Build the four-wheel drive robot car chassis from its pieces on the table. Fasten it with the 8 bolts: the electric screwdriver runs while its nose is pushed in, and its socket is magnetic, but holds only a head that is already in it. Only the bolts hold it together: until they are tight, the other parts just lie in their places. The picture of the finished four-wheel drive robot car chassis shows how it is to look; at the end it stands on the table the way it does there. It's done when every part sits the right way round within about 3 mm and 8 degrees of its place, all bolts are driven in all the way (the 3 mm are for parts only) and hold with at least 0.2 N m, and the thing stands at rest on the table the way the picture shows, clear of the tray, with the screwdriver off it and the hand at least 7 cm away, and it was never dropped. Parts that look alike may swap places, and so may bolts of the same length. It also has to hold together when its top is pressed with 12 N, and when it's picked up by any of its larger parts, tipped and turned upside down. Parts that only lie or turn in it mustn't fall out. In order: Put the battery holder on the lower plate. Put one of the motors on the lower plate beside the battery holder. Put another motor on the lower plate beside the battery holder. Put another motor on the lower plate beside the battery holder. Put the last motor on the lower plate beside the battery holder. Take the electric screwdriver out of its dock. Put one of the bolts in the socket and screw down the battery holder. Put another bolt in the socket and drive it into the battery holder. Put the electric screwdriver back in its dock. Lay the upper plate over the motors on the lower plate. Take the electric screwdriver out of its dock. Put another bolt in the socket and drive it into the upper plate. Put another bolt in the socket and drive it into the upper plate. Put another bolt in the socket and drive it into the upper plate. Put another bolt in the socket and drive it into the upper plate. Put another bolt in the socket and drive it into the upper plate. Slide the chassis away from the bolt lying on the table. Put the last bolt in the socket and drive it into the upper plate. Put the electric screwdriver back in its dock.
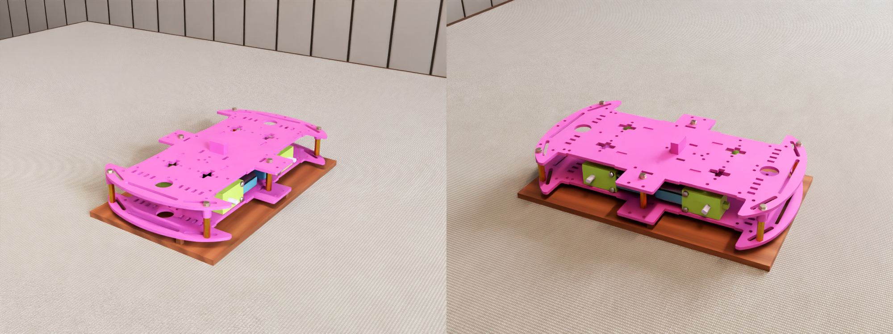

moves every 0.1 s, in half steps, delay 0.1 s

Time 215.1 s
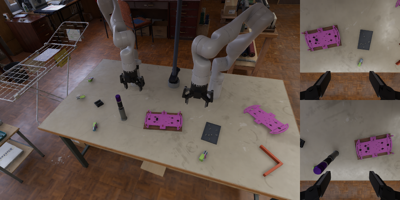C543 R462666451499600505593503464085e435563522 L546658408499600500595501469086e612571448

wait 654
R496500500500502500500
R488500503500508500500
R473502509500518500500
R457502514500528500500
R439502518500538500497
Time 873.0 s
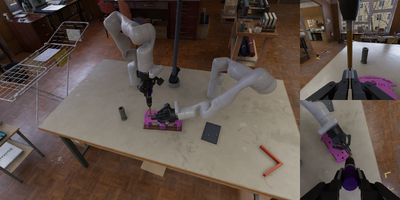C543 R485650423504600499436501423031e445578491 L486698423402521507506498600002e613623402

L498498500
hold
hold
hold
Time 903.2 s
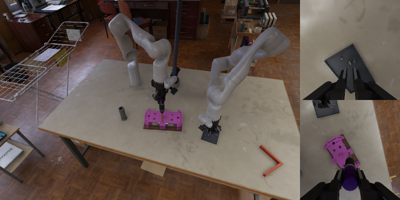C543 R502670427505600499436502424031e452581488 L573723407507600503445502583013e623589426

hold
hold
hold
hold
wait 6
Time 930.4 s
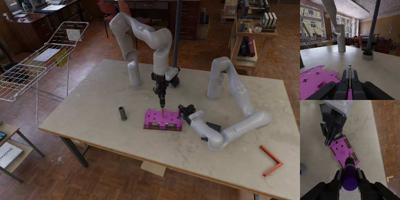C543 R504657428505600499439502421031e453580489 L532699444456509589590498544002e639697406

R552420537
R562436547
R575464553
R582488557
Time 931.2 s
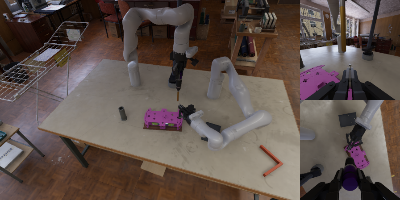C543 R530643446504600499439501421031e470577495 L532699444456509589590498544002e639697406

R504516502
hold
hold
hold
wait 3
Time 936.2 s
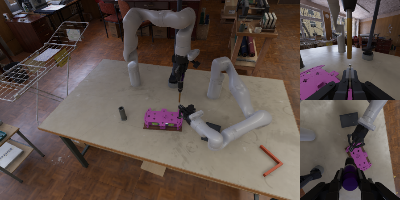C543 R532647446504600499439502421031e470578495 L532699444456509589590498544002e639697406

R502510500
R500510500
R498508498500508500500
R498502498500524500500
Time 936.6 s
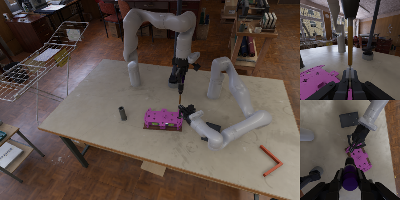C543 R532650446504600499438502421031e470578494 L532699444456509589590498544002e639697406

R500500500500534500500e498498502
R500500500498538500500
R500500500500538500500
R500498498500538500500
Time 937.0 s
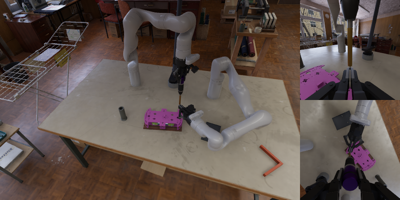C543 R532651446504600497421502439031e470578495 L532699444456509589590498544002e639697406

R500498498500536500500
R502498500498536500500
R500498500498538500500
R500498500498538500500
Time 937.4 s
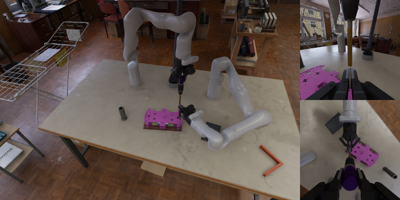C543 R531651446503600497407502462031e472577496 L532699444456509589590498544002e639697406

R500498498500538500500
R500498498500538500500
R500498498498538500500
R500498500498536500500
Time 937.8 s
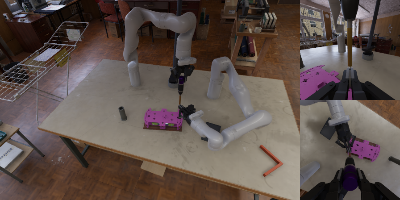C543 R531651446502600496401502490031e473577497 L532699444456509589590498544002e639697406

R500498498498536500500
R500498498498538500500
R500498500498538500500
R500498500498538500500
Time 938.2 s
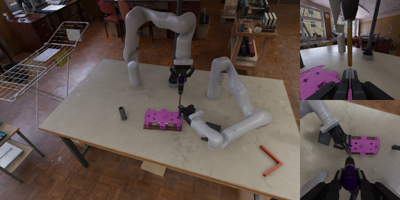C543 R531651446501600496402501518031e474577498 L532699444456509589590498545002e639697406

R500498500498526500500
R500500498498506500500
R500500498498492500500
R500500498498488500500
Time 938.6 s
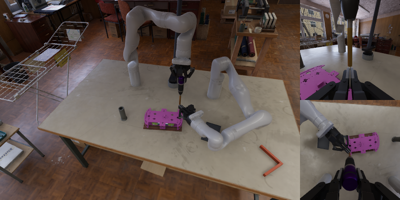C543 R531651446500600495405501530031e475576499 L532699444456509589590498544002e639697406

R500500498498492500500
R500500498498496500500 L500498502
hold
hold
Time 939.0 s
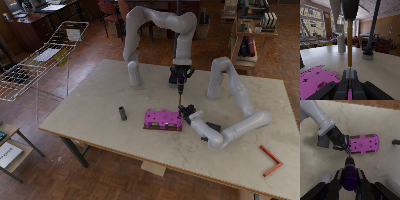C543 R531651446500600496403501525031e475576499 L532699444456509589590498544002e639697406

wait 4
R500500500
hold
hold
hold
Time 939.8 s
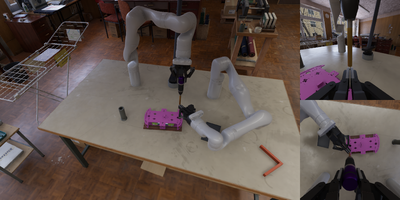C543 R531651446500600495403501525031e475576499 L532699444456509589590498544002e639697406

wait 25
L500500500500500500514
L500500500500500500507
hold
hold
hold
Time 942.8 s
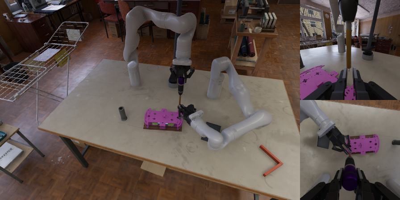C543 R531651445500600495403501525031e475576499 L532699444456509589590498544013e639697406

hold
R500496500502500500500 L500500498
R500492500 L503500492
R500490500 L509498483
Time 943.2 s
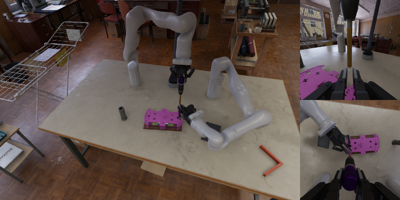C543 R531651446500600495403501525031e475576499 L532699444456509589590498544013e639697406

R500488500 L514496475
R496490502 L517498470498502500500
R486496505 L522500476488504501500
R471502509 L525504486476508500500
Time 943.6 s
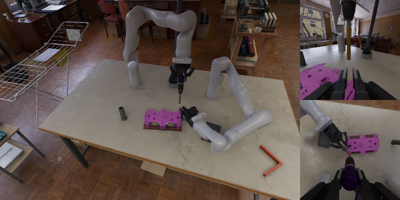C543 R530649446500600495403501525031e475576499 L535699438456511589590499544013e639695405

R449508513e452476520 L528508499466512501500e505452488
R431512518 L527510510462514501500
R414516524 L527510514460514502500
R402518529 L529508507458514502500
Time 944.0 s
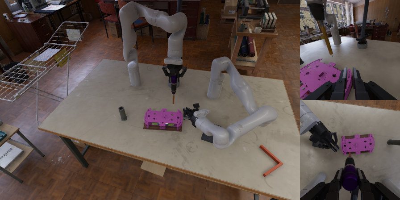C543 R519652449500600495403502525031e466571504 L541700439464532588593510535013e640686403

R396518528 L530506501458516500500
R398518527 L530504495460516500500e503438494
R400518527 L531504487460516500500
R402520529 L530504481460516502500
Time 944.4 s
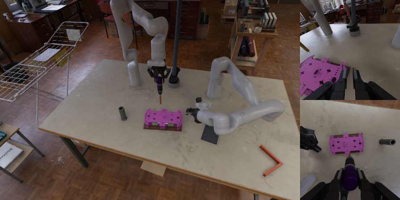C543 R498656455501600495403502525031e453564516 L547702440472556578596519521013e643673401

R408526526 L530502475460518502500
R422534521 L530504473462518499500
R449544515 L529504467462518499500
R477546508 L529506463460518500500e504452504
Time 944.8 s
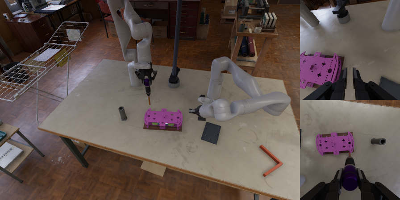C543 R480663460501600495403502525031e447560528 L554703435481576562597523502013e644660401

R494538503 L529506461460518500500
R498526500 L528508459460518498500
L526512455462518497500
R500502500 L524516454462520497500
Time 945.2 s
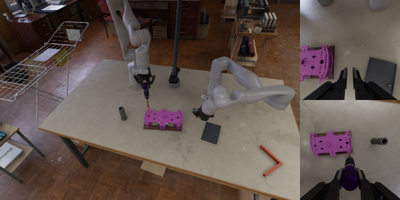C543 R478671461500600495403501525031e446561527 L560705428488591539596520483013e645650403

L524520452462520497500e507480505
L522524450460520498500
L522530450462520497500
L518536452464520497500
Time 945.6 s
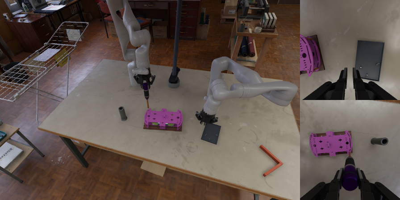C543 R478671461500600495403501525031e446561527 L565711417493599514593512464013e647646404

L516546458468516497500
L511550471476512498500e508526499
L507544485486506499500
L502530496
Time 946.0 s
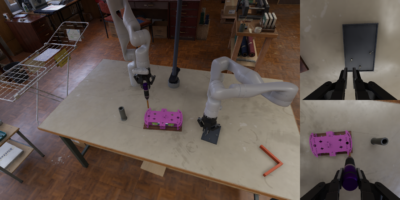C543 R478671461500600495403501525031e446561527 L568721410495600495588502453013e649647405

L500514500
hold
hold
hold
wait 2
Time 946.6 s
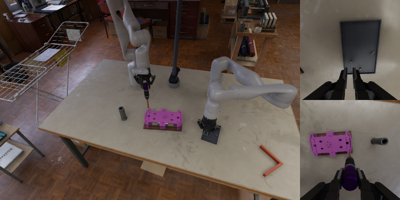C543 R478671461500600495403501525031e446561527 L568723410495600494588501453013e649650404

hold
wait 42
Le502482504
L500500500500502500500e503450510
Le503428516
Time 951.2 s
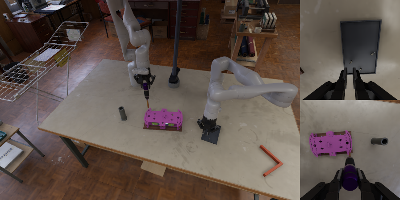C543 R478671461500600495403501525031e446561527 L568723410495600494588501453013e649649405

Le500422518
Le498422520
Le494422523
Le490424523
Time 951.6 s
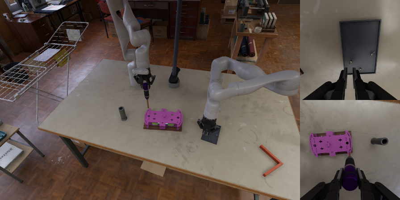C543 R478671461500600495403501525031e446561527 L568723410496600494588501452013e648633408

Le486426525
Le482430526
Le478432526
Le474434526
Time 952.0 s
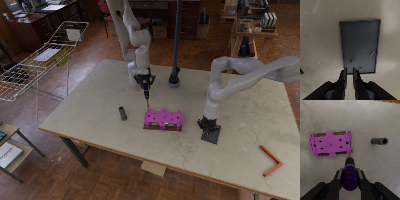C543 R478671461500600495403501525031e446561527 L569723410496600494588501452013e645617413

Le470438527
Le468442527
Le466444527
Le464448527
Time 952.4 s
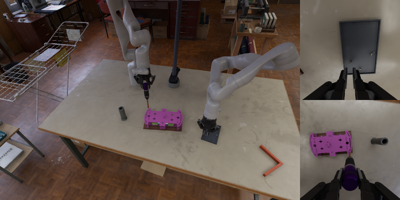C543 R478671461500600495403501525031e446561527 L569723410496600494588501452013e639604418

Le464452527
Le462454526
Le460458526
L500500500e460462526
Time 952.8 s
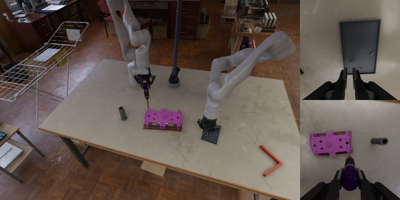C543 R478671461500600495403501525031e446561527 L569723410496600494588501452013e631594424

Le460466524
Le462468524
Le462472522
Le462474522
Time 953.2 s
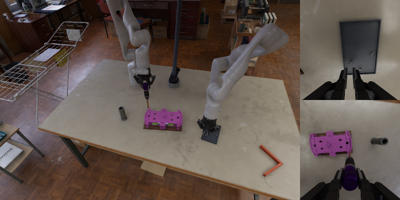C543 R478671461500600495403501525031e446561527 L569724410495600494588501452013e622586429

Le462476522
Le464480519
Le466482519
Le465484517
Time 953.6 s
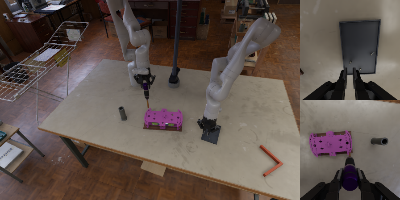C543 R478671461500600495403501525031e446561527 L569724410495600494588501452013e614581433

Le465484517
hold
hold
hold
